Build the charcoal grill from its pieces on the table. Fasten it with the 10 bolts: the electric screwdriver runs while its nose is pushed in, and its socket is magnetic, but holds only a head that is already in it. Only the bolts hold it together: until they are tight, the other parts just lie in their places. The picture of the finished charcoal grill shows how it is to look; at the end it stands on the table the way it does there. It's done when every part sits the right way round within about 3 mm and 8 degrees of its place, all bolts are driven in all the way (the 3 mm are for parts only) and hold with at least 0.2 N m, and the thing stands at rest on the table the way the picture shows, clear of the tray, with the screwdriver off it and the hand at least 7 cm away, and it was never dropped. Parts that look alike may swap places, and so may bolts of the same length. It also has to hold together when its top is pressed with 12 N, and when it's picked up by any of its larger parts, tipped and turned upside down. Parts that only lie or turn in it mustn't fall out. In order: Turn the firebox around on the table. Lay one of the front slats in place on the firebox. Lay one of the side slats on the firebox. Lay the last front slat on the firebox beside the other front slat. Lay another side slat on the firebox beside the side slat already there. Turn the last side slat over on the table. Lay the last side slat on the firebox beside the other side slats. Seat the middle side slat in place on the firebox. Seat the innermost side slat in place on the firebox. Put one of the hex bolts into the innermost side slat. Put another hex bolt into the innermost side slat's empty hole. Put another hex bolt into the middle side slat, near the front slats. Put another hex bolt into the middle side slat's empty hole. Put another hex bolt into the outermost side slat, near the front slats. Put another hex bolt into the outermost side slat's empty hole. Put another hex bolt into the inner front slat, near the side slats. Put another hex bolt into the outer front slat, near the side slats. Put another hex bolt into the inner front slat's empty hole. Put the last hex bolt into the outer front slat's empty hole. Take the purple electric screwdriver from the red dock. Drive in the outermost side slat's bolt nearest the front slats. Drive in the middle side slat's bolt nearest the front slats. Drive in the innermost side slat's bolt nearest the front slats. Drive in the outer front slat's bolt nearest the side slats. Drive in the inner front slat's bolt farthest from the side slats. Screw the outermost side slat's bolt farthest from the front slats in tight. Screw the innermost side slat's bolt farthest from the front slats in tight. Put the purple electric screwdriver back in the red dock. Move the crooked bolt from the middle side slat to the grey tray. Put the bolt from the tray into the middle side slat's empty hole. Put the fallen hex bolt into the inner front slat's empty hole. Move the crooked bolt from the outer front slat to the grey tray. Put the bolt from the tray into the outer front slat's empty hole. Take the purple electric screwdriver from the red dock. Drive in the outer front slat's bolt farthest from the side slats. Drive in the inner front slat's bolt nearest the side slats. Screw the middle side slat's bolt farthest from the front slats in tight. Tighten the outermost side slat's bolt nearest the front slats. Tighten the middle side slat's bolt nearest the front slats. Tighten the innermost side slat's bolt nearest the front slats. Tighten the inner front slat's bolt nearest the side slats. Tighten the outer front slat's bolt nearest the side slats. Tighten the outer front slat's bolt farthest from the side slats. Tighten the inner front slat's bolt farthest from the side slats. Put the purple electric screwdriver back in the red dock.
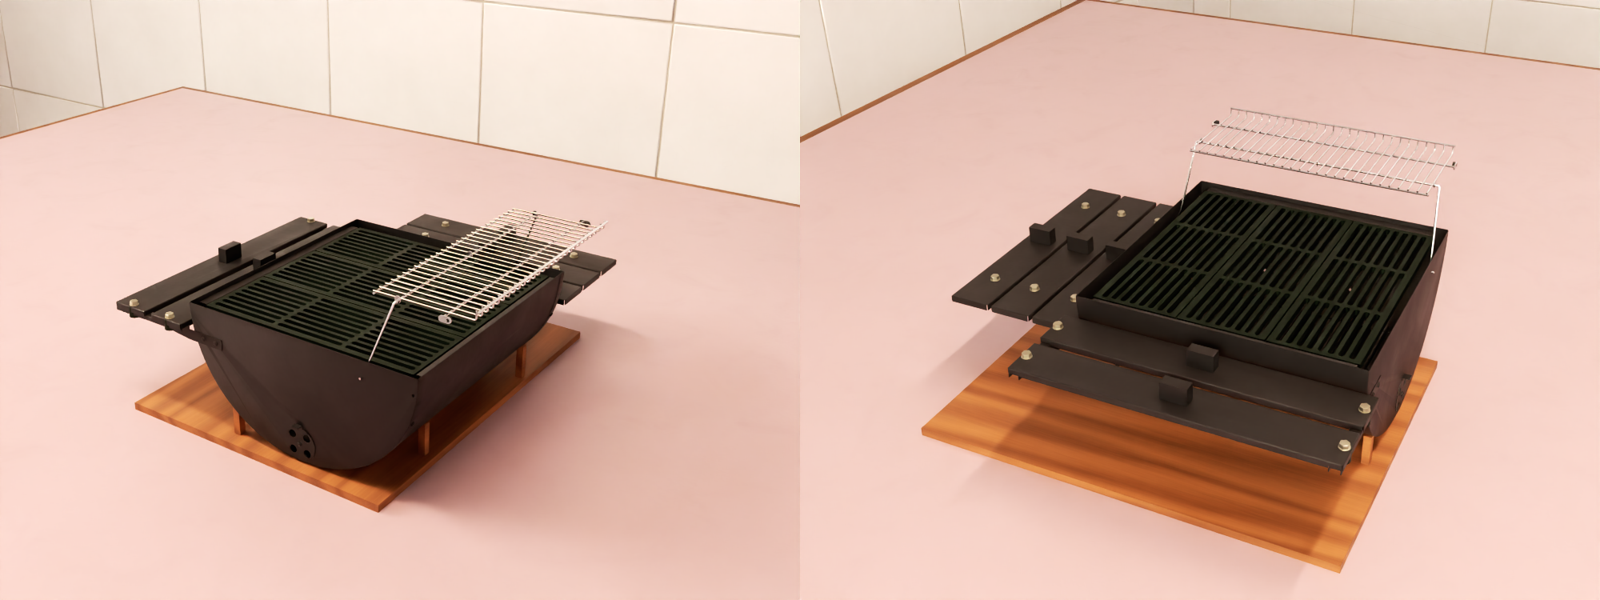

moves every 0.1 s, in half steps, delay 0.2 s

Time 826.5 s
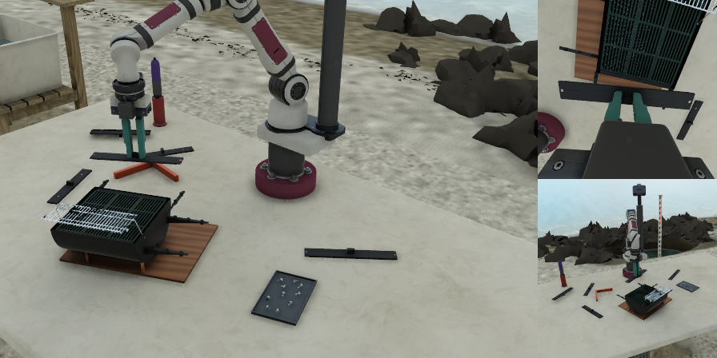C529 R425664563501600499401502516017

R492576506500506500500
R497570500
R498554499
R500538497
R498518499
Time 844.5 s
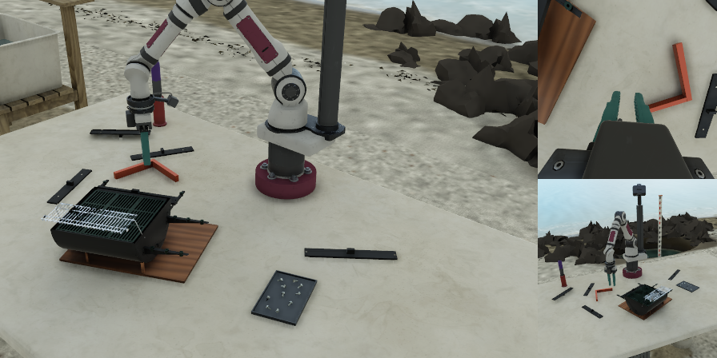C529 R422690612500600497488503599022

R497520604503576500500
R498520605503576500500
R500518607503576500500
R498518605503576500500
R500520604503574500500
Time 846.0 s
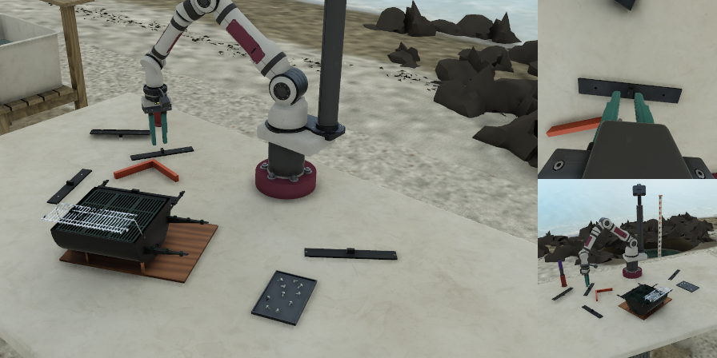C529 R420702663499600499592501538022

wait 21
R500502500
R503508500
R507516498500502500500
R507524498
R506526499501502498500
R504524501
R503518500
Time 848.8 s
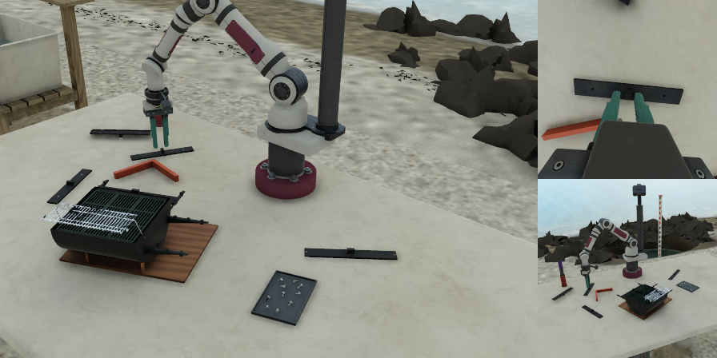C529 R421706663499600499593501537022

hold
hold
R500500500500500500478
hold
hold
hold
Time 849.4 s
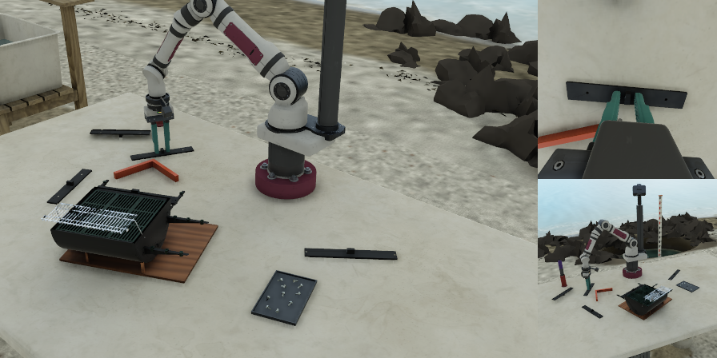C529 R422709663500600500593500537022

hold
hold
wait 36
R500494500
R500476500
R498454493
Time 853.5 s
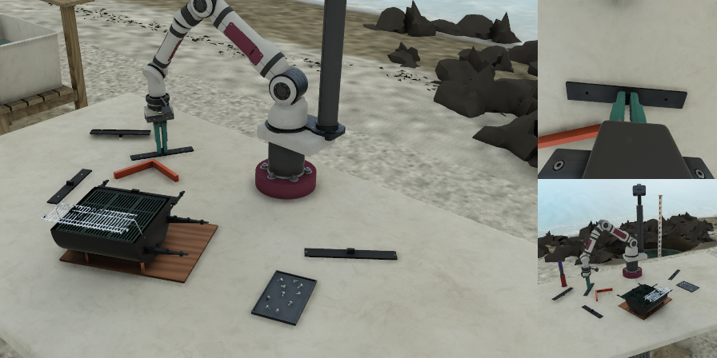C529 R422709663500600500593500537007

R491432482500496500500
R484424463500492500500
R472432440500486500500
R464446418498482499500
R462460408498480499500
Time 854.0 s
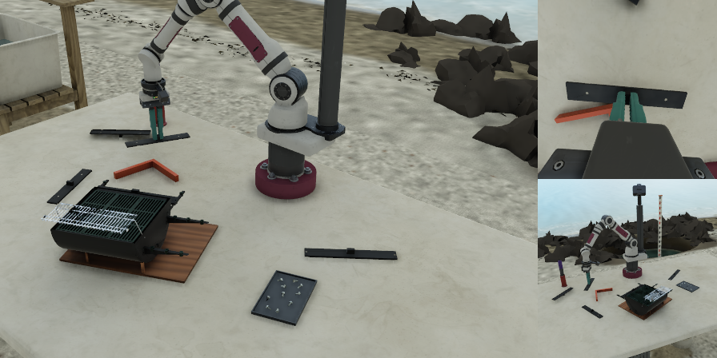C529 R418693655499600501591501542007

R462470401497480500500
R468474398497478500500
R475474396497478500500
R480474395498480499500
R487476393498480499500
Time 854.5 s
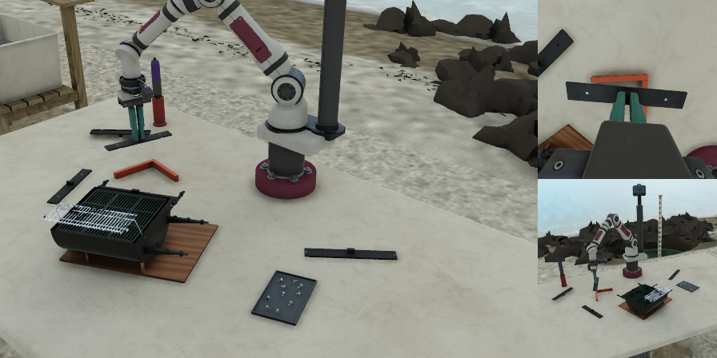C529 R410684630500600501581500558007

R493476393497480500500
R499474392497480500500
R504474392497480500500
R511474392497480500500
R516474393498480499500
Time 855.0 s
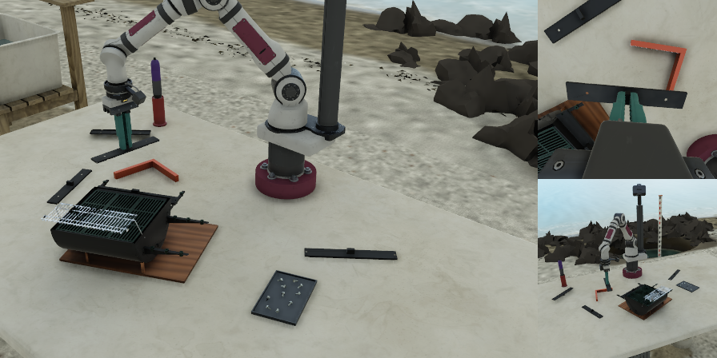C529 R409677602500600501569499572007

R520474394498480499500
R526474397497480500500
R530474398497480500500
R538474399498480499500
R542474400498482499500
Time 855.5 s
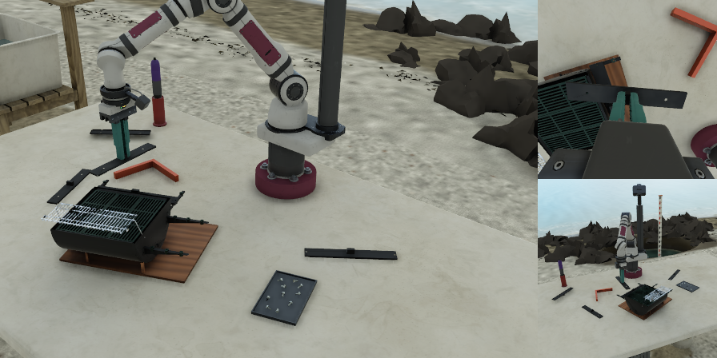C529 R414671577499600501557500582007

R546472403498482499500
R551474407498480499500
R559476411497480500500
R564482413496482499500
R569492417497482497500
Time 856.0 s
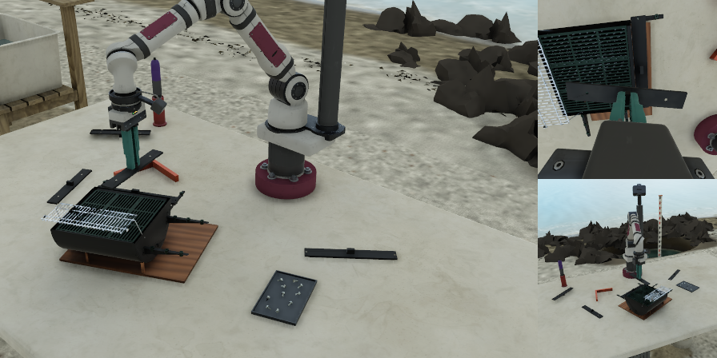C529 R429663550499600501540499592007

R567512423498482499500
R557536435498484499500
R542556449497488497500
R524570468498492499500
R513576482
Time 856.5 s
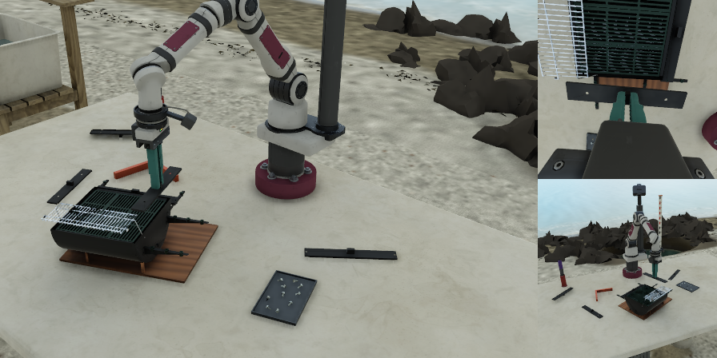C529 R444669532500600500526500597007

R502576491
R497570497
R497556500
R497536500
hold
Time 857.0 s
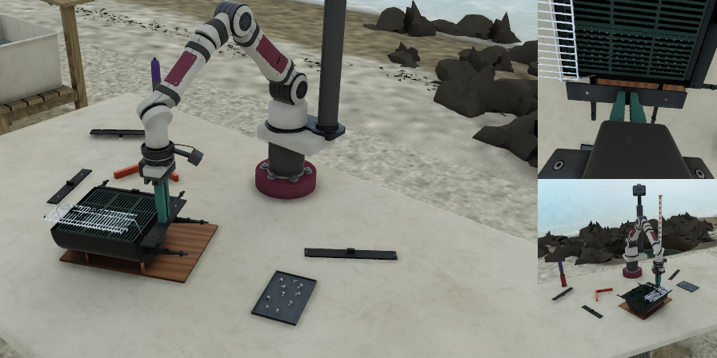C529 R445687530500600500525500597007

R500504500
hold
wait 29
R500502500
R497504500
R494504501
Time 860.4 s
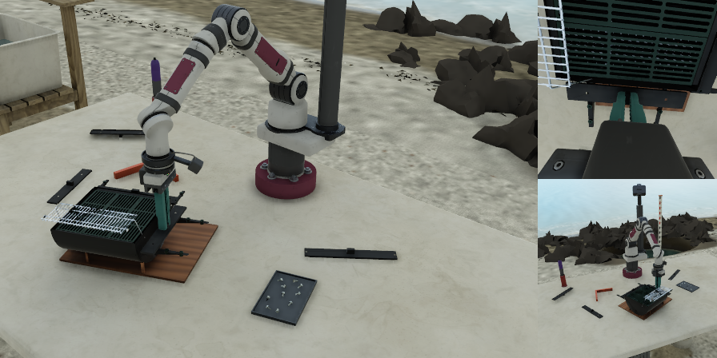C529 R445689529500600500525500597007

R497506500
R500508500
R500508500
R500506500
R498504499
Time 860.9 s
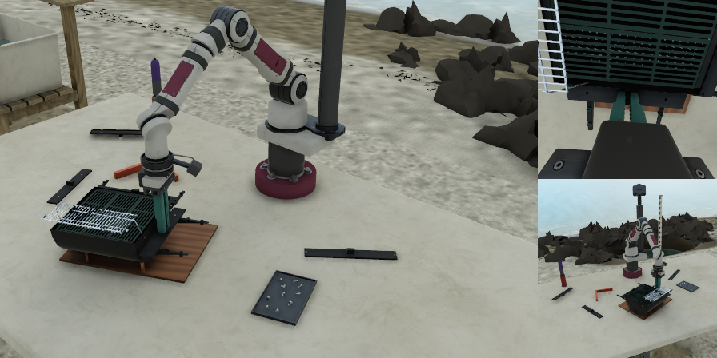C529 R445691530500600500525500597007

hold
R500502500
R500502503
hold
R500500500
hold
